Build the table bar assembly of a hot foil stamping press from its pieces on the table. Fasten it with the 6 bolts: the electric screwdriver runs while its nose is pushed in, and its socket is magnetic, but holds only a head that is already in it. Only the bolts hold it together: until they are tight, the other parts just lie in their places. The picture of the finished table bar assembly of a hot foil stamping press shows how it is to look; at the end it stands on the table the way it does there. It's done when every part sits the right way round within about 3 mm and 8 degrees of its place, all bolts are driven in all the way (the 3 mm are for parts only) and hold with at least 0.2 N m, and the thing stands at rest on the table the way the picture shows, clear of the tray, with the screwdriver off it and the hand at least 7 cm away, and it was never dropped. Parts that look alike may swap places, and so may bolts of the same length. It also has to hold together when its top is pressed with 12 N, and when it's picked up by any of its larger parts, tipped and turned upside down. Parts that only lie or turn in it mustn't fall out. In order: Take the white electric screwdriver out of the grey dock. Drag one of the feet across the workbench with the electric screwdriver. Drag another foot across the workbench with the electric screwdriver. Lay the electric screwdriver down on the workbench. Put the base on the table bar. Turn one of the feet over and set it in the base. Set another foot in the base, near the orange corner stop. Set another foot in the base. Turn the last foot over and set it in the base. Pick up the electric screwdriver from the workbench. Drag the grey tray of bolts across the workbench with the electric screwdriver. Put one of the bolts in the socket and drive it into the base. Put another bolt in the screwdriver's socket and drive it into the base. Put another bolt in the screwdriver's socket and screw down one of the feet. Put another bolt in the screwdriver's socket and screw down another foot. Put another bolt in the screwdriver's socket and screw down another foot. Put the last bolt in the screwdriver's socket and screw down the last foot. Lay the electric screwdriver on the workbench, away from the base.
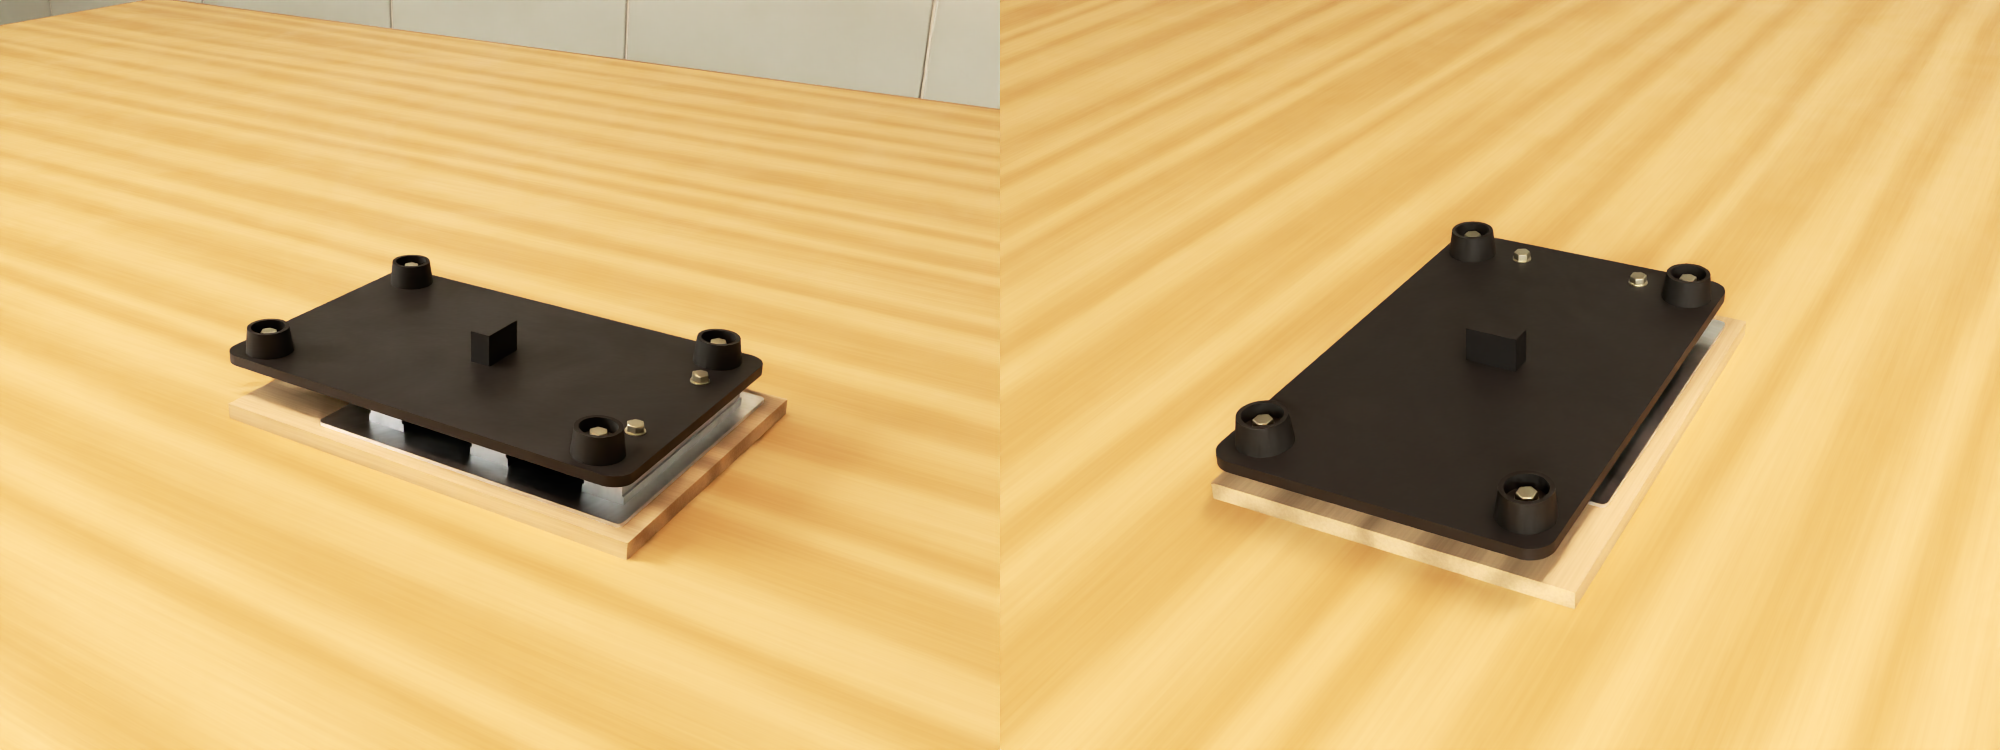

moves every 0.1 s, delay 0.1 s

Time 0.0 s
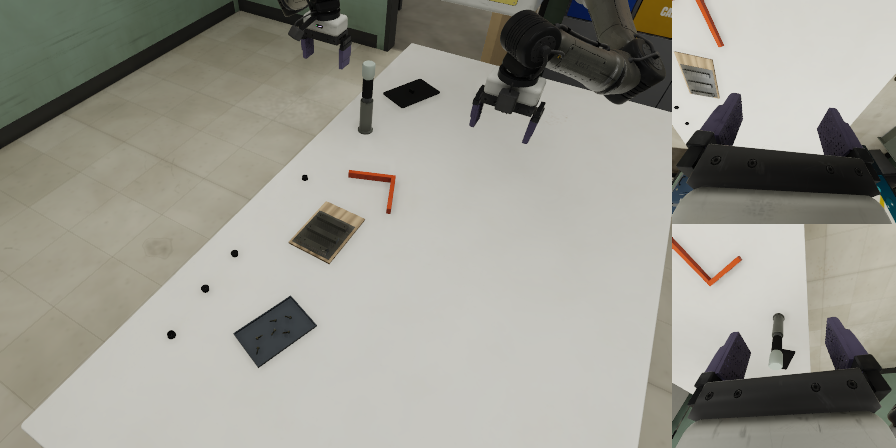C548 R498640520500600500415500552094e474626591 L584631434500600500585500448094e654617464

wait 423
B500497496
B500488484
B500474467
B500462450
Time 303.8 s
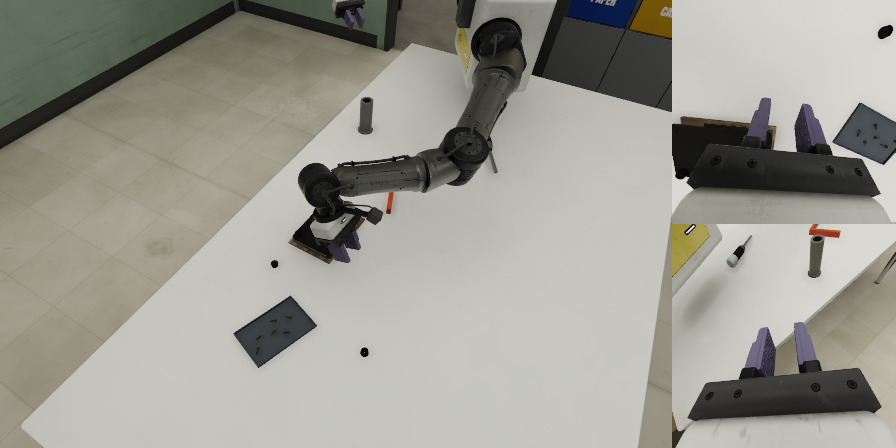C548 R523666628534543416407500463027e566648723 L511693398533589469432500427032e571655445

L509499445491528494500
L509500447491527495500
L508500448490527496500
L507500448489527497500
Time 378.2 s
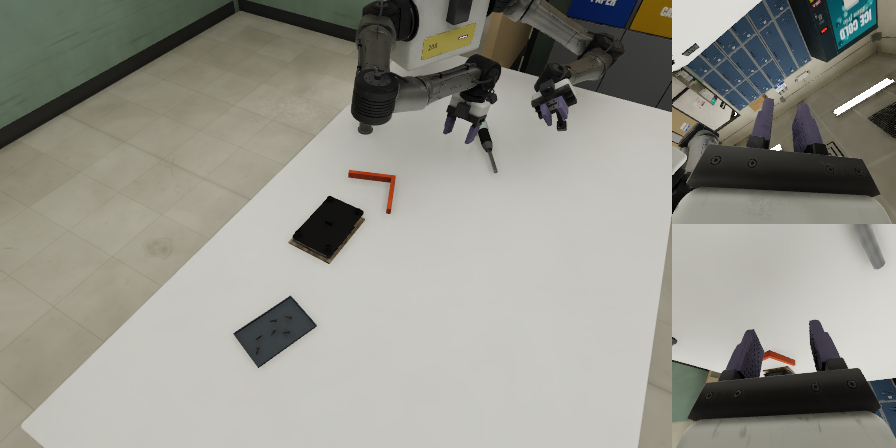C548 R594692512483596476581499441058e532639480 L639661488471497404572433480027e713672587

R537497531497473502500e559488503
R536497533497474502500
R536498533497474501500
R532504528497476500500e548487513
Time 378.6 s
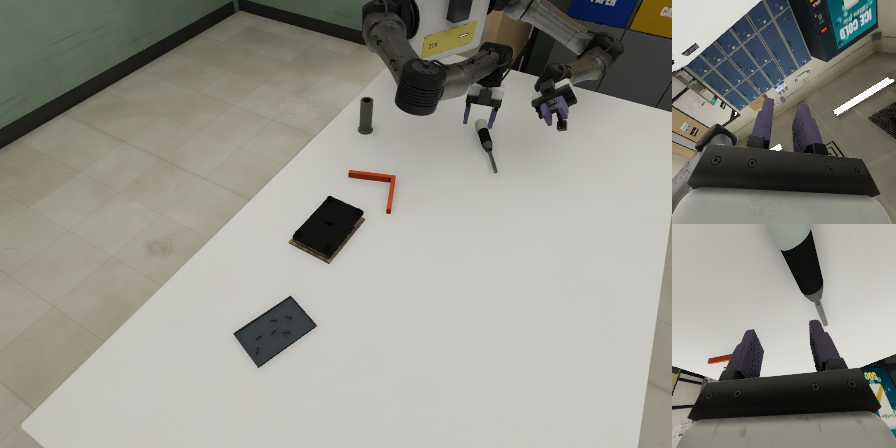C548 R610691526492594466597500477058e557636483 L639661488471497404572433480027e712672588

R524512517498481500500e533486511
R514516505499487500500
R506514498499493500500
R501509496
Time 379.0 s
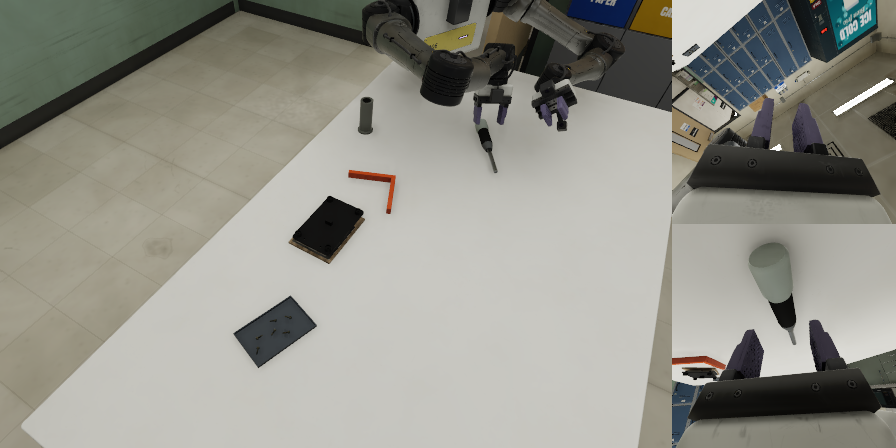C548 R617697530500593462600500499058e567634486 L639661488471497404572433480027e713672587

hold
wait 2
R500500500
hold
hold
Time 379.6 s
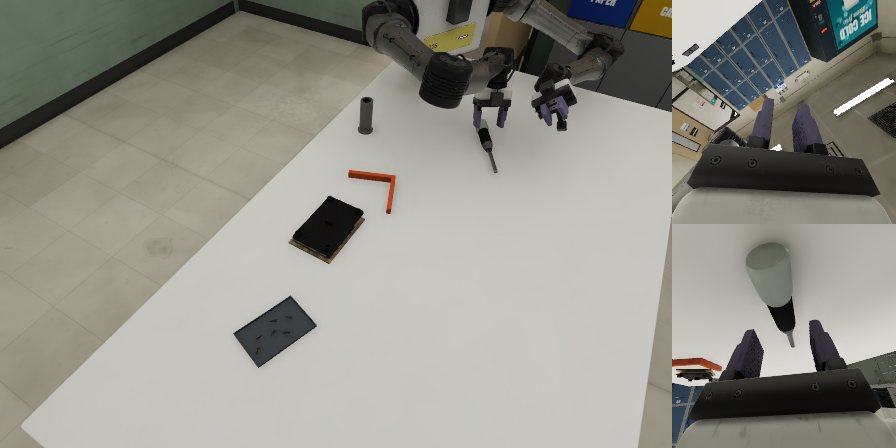C548 R617698529500593462600500498058e566634486 L639661488471497404572433480027e713672587

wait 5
R500501500500499500503
R501505498
R501510496500500500494
R500515494
R500519493500500500485
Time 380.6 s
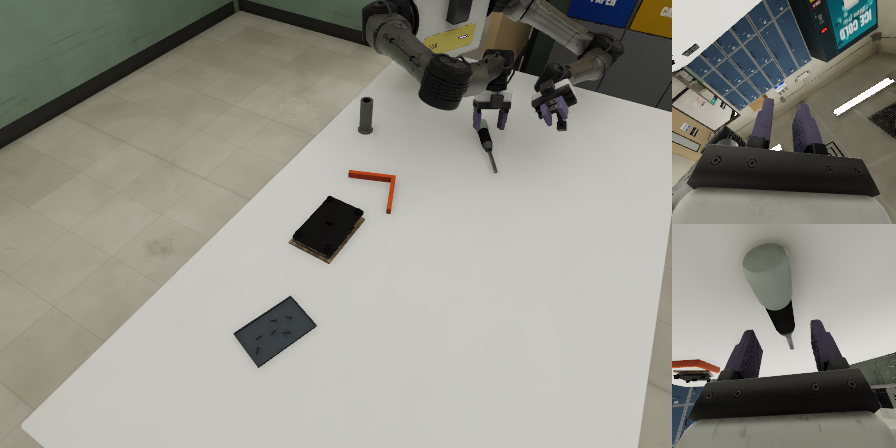C548 R617701528500593462600500499061e566637485 L639661488471497404572433480027e713672587

R500519492
R501517493500500500488
R501512495
R501507498
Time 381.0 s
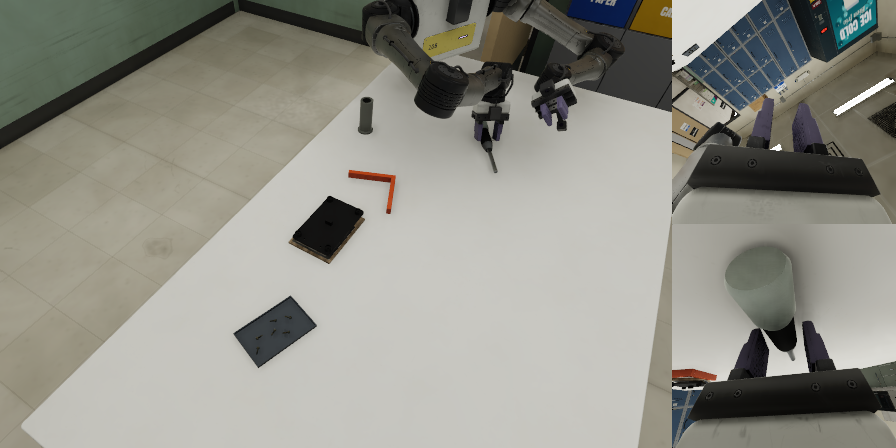C548 R617709525500593462600500499044e565641485 L639661488471497404572433480027e713672587

hold
hold
R500500500500500500460
R500500500500500500460
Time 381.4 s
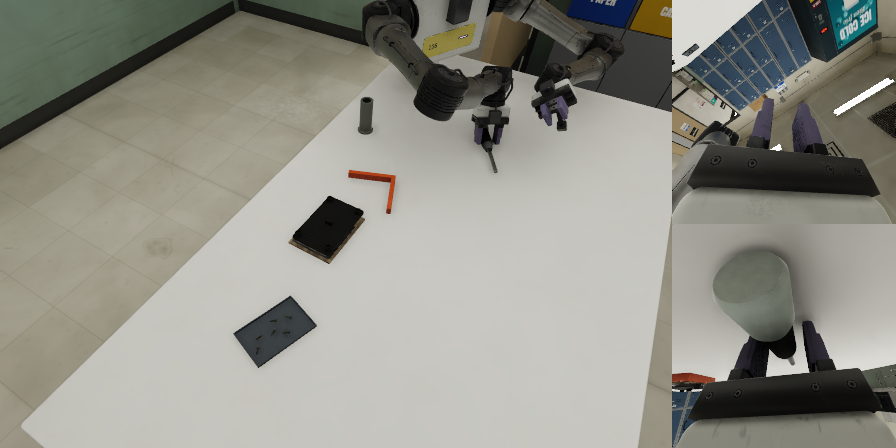C548 R617710525500593462600500499040e565642485 L639661488471497404572433480027e713672587

R500500500500500500464
hold
hold
hold
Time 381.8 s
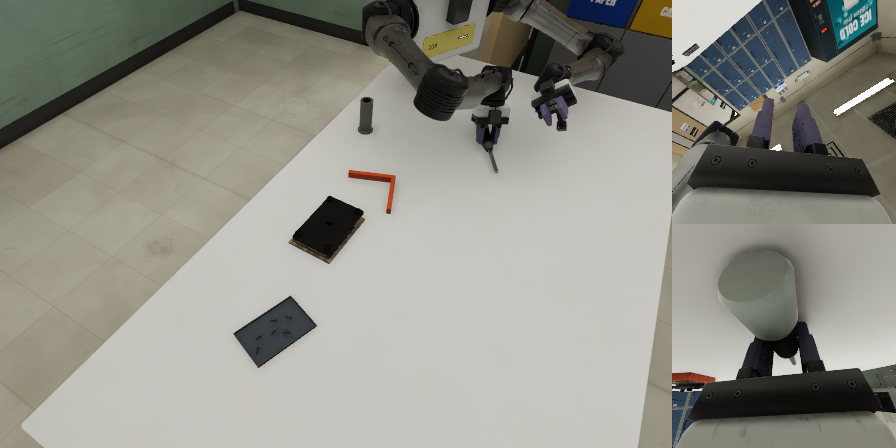C548 R617710525500593462600500499031e565642485 L639661488471497404572433480027e713672587

hold
hold
hold
hold
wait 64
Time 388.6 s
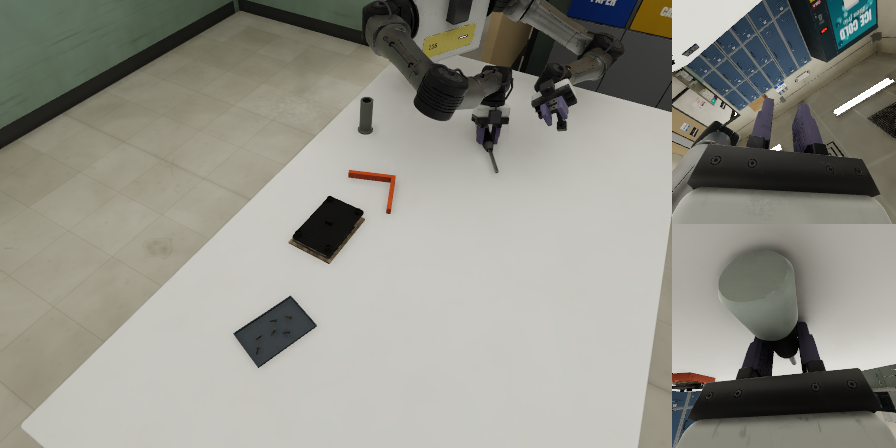C548 R617710525500593462600500499031e565642485 L639661488471497404572433480027e713672587

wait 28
R500500500500500500514
R500500500500500500508
hold
hold
hold
hold
R500501499
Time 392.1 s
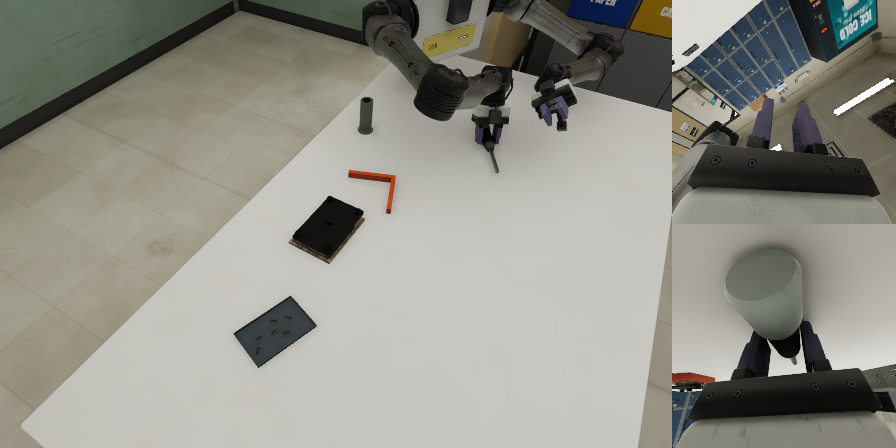C548 R617710525500593462600500499039e565642485 L639661488471497404572433480027e713672587

R500503499
R500503500
hold
hold
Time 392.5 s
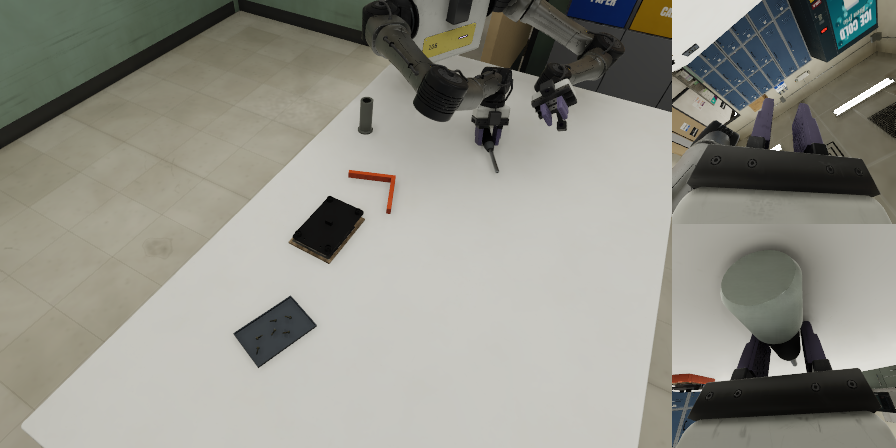C548 R617711525500593462600500499039e565642485 L639661488471497404572433480027e713672587

R500500500500500500461
hold
hold
hold
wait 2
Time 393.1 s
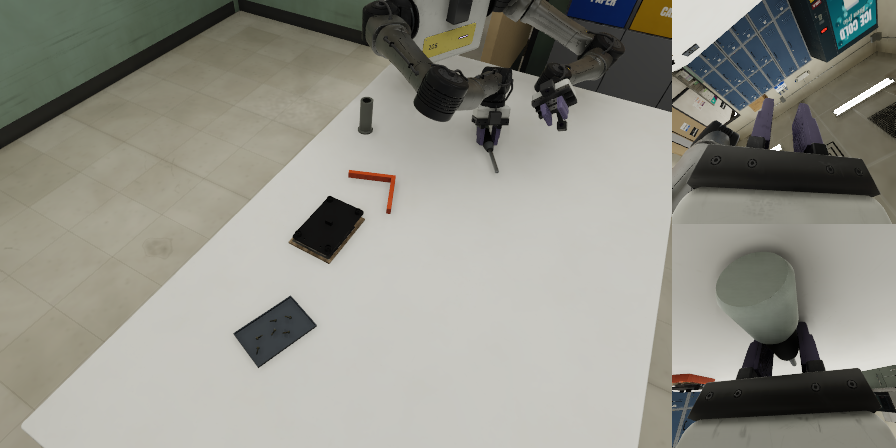C548 R618710525500593462600500499031e565642485 L639661488471497404572433480027e713672587

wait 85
R500499500 L500499500
R499495501 L500496500
R499487501 L499491500
R500476500 L499484500
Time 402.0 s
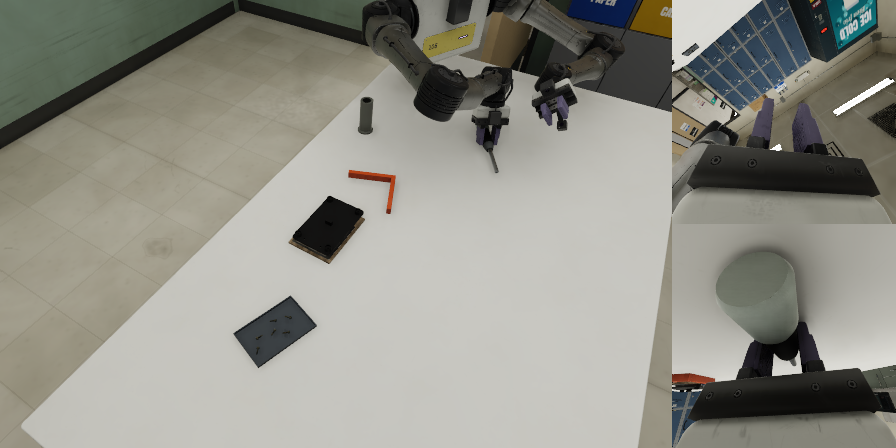C548 R617709525500593462600500499031e564641485 L639660488471497404572433480027e713671587

R501466499501502500500 L500480500
R500457501503506500500 L501478500
R497454501506511500500 L501480500
R491456494509517499500 L500485500
